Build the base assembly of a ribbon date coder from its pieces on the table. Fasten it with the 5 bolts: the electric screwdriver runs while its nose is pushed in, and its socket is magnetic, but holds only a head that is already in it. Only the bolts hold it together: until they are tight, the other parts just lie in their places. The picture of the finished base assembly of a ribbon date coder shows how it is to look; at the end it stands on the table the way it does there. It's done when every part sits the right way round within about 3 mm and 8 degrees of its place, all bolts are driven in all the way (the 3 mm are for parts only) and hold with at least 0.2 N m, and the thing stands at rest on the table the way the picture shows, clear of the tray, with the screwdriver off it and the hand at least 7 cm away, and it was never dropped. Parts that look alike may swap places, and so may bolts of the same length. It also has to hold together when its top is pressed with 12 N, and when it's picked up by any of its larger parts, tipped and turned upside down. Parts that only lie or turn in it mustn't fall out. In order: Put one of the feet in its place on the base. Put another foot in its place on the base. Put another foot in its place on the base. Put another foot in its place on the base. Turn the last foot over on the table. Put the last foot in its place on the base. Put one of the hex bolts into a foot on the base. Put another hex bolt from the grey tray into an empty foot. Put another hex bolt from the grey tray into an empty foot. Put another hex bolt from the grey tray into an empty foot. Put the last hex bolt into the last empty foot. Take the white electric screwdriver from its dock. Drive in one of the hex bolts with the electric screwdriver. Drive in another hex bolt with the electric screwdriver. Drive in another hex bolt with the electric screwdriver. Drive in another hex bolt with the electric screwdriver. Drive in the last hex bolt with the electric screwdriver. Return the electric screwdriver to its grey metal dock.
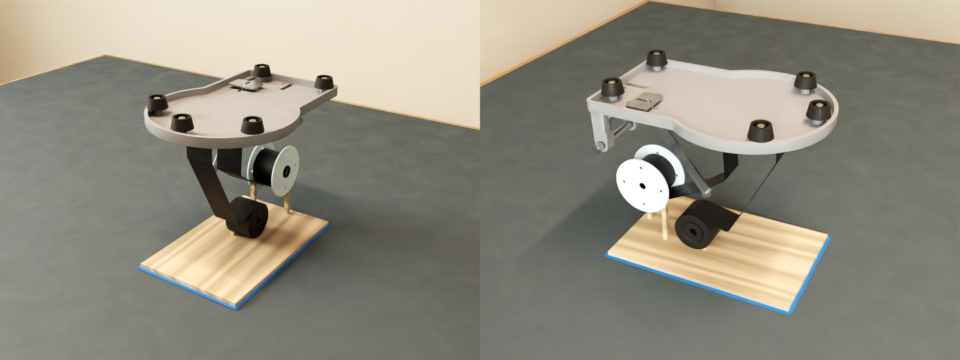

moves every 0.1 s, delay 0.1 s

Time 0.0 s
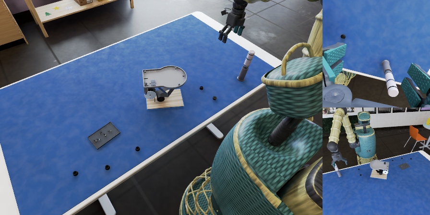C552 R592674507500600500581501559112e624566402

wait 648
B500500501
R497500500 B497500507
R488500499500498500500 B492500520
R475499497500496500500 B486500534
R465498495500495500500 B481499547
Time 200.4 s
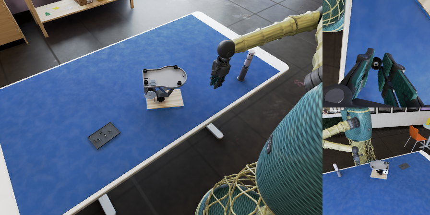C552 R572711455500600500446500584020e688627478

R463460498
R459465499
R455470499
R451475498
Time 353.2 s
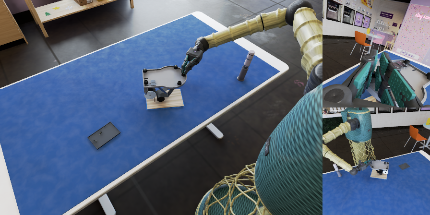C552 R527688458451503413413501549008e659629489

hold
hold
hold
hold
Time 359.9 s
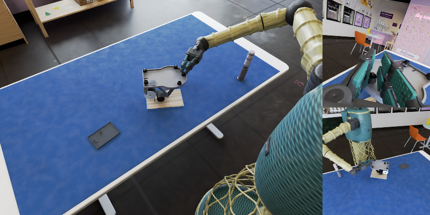C552 R527688458451503413413501549015e659629489

R496468497501500500500
R490460493502500499500
R479458487505500497500
R470461482509500495500
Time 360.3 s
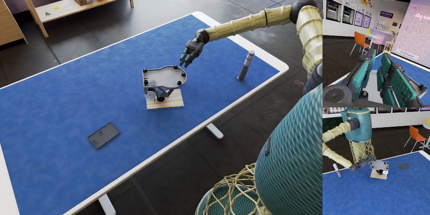C552 R524674456451505413413501549015e662626488

R463467476513500493500
R460474473516500491505
R458479472518501489500e467493506
R458484472519501488500
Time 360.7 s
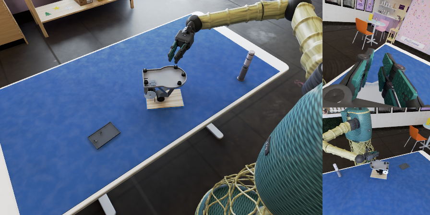C552 R508661446453528416413501549021e655623490

R458488472520501489500
R458492472520501489500e448481503
R458498472520501488500
R456502472520502488500
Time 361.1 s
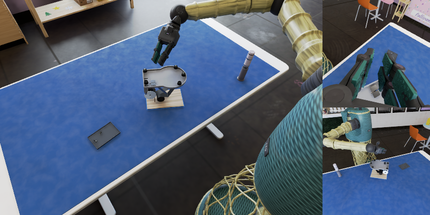C552 R490656434460558429414502550020e635617492

R456505471521504488500e433470492
R457507471520507488500
R459509473518513488500
R461511476517519488500
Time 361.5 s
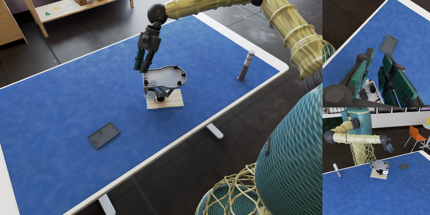C552 R471659423469582452418502557020e606604488

R466511481514523489500e445466476
R470511484511525489500
R473512487508527490500e454476474
R475513489506527492500
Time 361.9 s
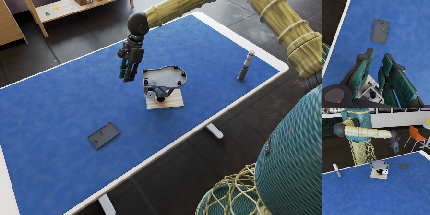C552 R456663415473594479442502582020e582589478

R476514490504528493500
R477514491503529494500e463488474
R477513491502528495500
R478514491501528496500
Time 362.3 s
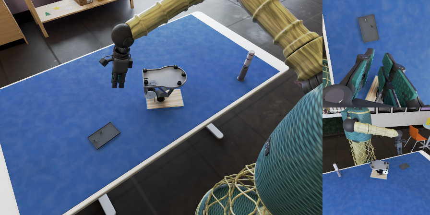C552 R445669411477597495481501598020e564582467

R479515492500529498500e470496477
R480516492500529499500
R481517493501529500500e473500478
R482517492501529501500
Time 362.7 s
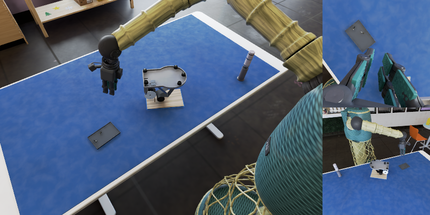C552 R437675408480598503519501598020e551580456

R483519493500529501500
R484520494500529500500e476506477
R486520493500528500500
R487521493500528500500e477509478
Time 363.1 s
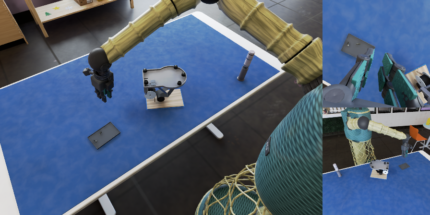C552 R429684405484598512563501578020e540582446

R488521493500529500500
R489523493501529500500e478512477
R489523493501528501500
R491524493500528501500
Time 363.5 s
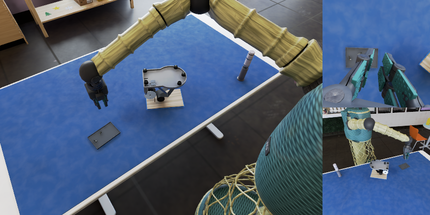C552 R423694402491598518590500544020e530586436

R492524494500529500500e482517480
R492526493500529500500
R492531493501528500500e482524479
R492536492501527500500
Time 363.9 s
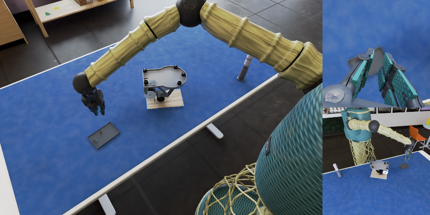C552 R420705399500598520600500501020e521593427

R492543491500524501500e483535479
R492548492500518501500
R494547495500510501500
R496539497500504501500e493530489
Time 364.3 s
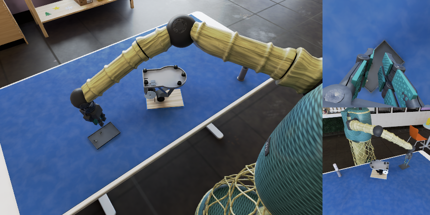C552 R416725396506598519595500470020e514608417

R499530498
R501521499
R500508501
hold
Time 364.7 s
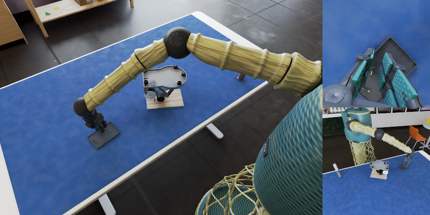C552 R416737396506598519595500468020e512618414

hold
hold
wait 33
R500501500500500500496
R501503501501500499500
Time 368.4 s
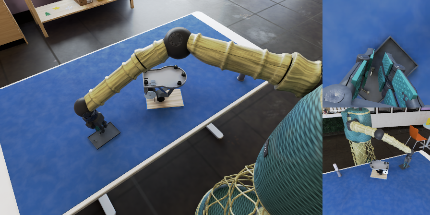C552 R416737396506598519595500468020e512619414

R502505501501499499500
R501506501
R501505500
R501504500
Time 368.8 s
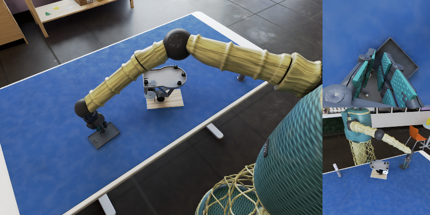C552 R416739396507598520595500469016e511620413

R500503500
hold
R500501499
R500501499500500500484
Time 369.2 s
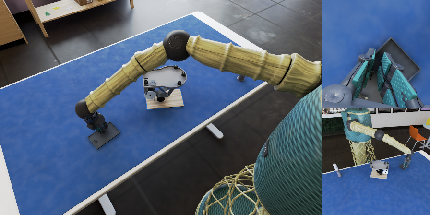C552 R416740396507598520595500469016e511621413

hold
hold
R500500500
hold
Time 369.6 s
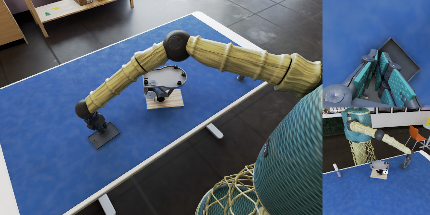C552 R416740396507598520595500469008e511621413

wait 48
R500497500
R500490500
R501480501
R503469501e505479509
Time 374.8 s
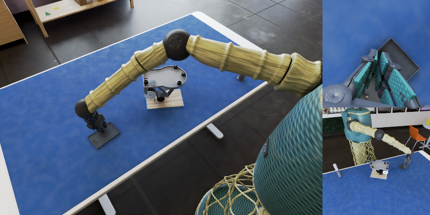C552 R416738396507598520595500469008e511620413

R504460502502501499500
R506455505505501498500
R509451507509502496500e503462496
R515450509515503494500
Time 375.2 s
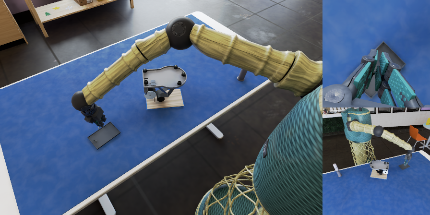C552 R418723398507597523595500469008e513607415

R519452511520503492500e498463478
R522456512524503491500
R523458513526504490500e495474467
R525461514526505489500
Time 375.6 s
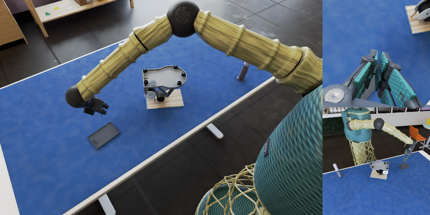C552 R426702402517587547594500465008e513591408

R527466516526505488500
R529470518526504488500e495489472
R530474519526504488500
R530478520526504488500
